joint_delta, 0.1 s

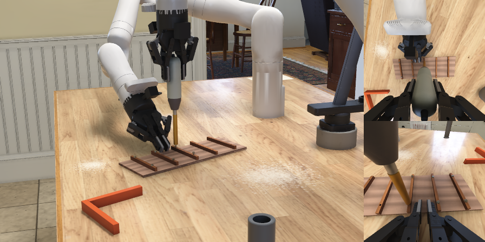R joints -26 74 -50 98 -7 39 114, 448 -64 31, -28 77 -57, 94 34 0, 10. L joints 36 35 -20 79 12 69 13, 410 -55 212, 0 0 -100, -94 -34 0, 36. Camera 678 1230 450, -21 -94 -27, -97 22 -3

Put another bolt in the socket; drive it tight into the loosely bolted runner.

R502503505500502495500501 L497502499496497504503490
